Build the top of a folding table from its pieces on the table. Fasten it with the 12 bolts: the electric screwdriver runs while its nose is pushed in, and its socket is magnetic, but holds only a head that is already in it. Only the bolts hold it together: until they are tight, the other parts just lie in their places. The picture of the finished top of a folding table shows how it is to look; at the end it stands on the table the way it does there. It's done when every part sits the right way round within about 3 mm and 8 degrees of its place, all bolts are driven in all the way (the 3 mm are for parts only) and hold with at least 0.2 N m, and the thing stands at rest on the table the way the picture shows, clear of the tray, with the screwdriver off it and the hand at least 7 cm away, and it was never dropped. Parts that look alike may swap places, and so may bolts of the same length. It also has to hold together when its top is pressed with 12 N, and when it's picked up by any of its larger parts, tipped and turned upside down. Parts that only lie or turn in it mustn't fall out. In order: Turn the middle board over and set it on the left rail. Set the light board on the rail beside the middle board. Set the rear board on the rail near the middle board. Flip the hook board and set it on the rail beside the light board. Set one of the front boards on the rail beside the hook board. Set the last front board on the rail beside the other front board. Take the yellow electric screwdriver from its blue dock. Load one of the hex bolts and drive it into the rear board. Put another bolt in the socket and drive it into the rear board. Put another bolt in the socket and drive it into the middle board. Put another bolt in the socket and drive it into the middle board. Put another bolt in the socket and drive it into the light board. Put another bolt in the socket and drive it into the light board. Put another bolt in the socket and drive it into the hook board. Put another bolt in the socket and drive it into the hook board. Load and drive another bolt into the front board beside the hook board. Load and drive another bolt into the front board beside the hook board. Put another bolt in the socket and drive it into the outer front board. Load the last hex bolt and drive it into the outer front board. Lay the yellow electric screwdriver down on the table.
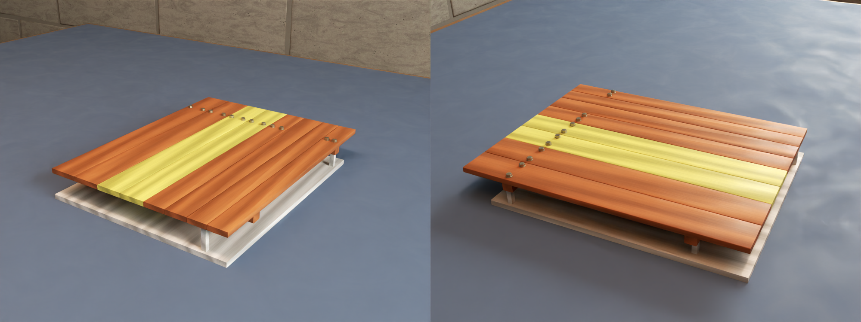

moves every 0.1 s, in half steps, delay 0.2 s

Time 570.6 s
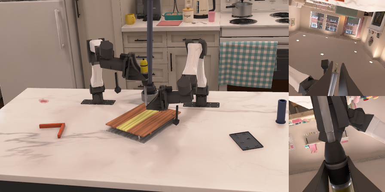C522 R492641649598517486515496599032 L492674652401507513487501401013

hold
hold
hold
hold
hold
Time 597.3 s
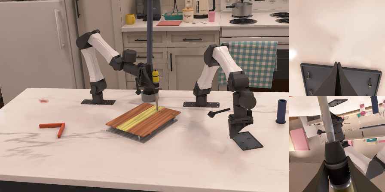C522 R505676705579523443558498581032 L588709629510597480495521598001

L442478467476532503500
L440474470474532501500
L441472474474532501500
R420706574 L440472476476532501500
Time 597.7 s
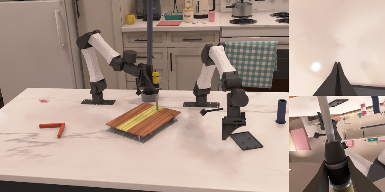C522 R505677705578524443559499581032 L577706621502593463515536592001

L440474478476532501500
L441476482474532501500
R420706576558498563500 L441474484473532500500
L440472486473532500500
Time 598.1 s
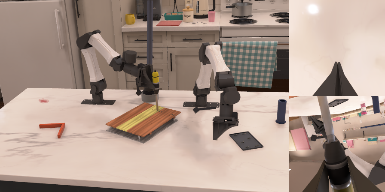C522 R505678704578524443559499581032 L564701615490585448535552578001

L438470489475532499500
R422708576 L440470494475532499500
R420708576 L443472500473532500500
L442474504473532500500
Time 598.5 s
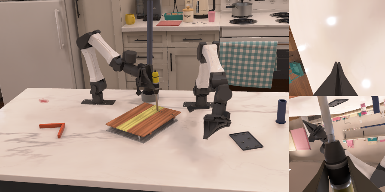C522 R505678705578524443559499581032 L552697613478575438550564559001

L440476505475532499500
L439476503475532499500
L442474506473532500500
L443474510473532500500
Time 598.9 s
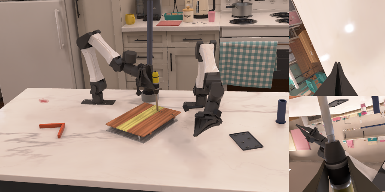C522 R505678705578524443559499581032 L541693613464564433560571536001

L443474512473532500500
L444474514473532500500
L445474518473532500500
L443476522473530500500
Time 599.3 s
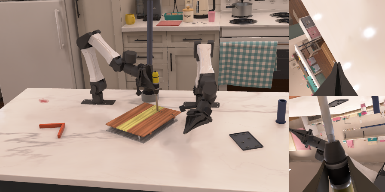C522 R505678705578524443559499581032 L531689614452555432565575514001

R420708576 L443478522471530500500
L444478526471532500500
L447476530471530500500
R418708577 L448476534471530500500
